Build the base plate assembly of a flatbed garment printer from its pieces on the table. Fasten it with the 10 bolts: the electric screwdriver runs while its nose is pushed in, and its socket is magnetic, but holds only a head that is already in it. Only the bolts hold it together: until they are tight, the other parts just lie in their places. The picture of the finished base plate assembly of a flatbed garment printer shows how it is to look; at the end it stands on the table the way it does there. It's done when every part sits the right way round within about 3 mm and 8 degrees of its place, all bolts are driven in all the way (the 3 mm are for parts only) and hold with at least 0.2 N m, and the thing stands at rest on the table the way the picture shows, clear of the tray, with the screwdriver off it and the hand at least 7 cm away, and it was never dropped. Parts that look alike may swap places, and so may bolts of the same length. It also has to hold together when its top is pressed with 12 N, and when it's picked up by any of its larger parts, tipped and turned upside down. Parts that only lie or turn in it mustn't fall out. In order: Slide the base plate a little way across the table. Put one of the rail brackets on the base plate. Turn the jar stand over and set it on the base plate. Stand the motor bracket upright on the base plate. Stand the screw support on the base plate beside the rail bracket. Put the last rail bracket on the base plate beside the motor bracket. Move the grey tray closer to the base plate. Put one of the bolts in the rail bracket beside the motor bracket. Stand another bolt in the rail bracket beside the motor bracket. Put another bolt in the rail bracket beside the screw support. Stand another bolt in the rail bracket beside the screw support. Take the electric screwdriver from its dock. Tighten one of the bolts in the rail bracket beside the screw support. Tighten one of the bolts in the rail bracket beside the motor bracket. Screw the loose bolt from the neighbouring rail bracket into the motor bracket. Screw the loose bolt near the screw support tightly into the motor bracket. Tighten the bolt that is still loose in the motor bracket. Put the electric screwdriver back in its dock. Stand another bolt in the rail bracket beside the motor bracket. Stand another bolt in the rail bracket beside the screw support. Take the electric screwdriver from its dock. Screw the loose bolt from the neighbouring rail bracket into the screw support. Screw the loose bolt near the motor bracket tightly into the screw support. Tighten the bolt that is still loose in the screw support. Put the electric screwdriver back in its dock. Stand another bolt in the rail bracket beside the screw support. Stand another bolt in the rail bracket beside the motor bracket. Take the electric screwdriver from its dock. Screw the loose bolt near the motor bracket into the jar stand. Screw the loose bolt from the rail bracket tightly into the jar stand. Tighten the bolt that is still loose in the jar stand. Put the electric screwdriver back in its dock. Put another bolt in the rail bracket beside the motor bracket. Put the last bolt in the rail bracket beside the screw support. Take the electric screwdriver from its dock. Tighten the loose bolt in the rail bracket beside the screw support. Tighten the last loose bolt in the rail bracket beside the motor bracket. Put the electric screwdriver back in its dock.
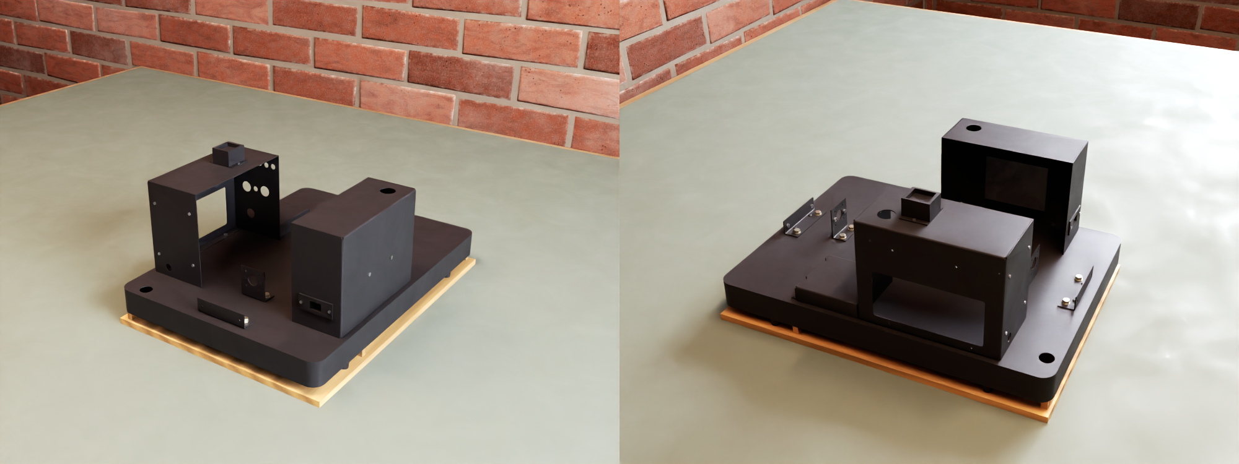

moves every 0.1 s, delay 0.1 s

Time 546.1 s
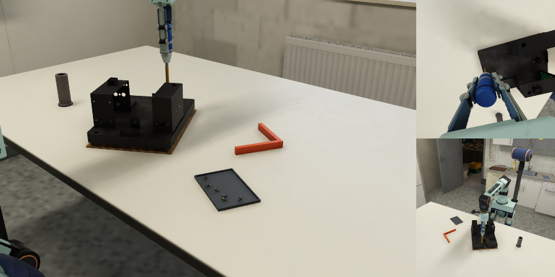C525 R472576575500600500482500402036e406494518

R497511501
R498507500
R499503499
R500500499
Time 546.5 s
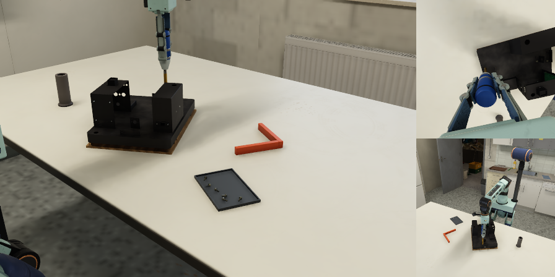C525 R471580575500600500482500402036e406494518

hold
R500499500
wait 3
R500498500
R500498501
hold
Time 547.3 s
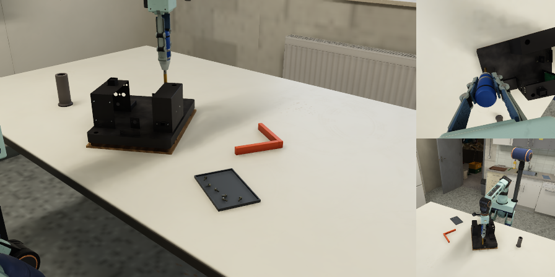C525 R471580575500600500482500402036e406495519

hold
hold
hold
hold
hold
hold
R499499500
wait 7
R500501499
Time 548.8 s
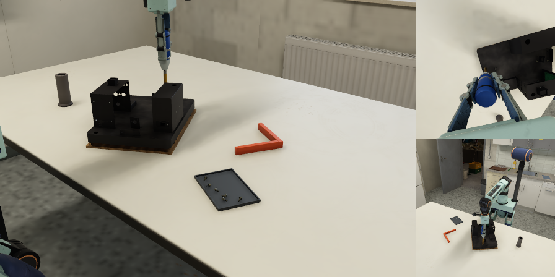C525 R471580575500600500482500402036e406495519

R500504499e498504500
R500504500
hold
hold
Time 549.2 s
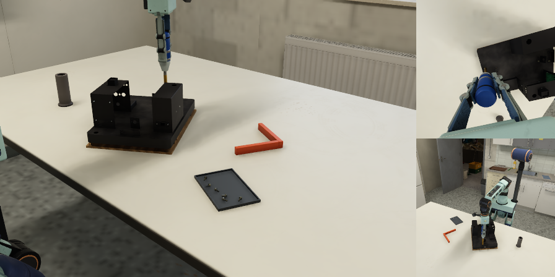C525 R471581575500600501482501402036e405496519

hold
hold
hold
hold
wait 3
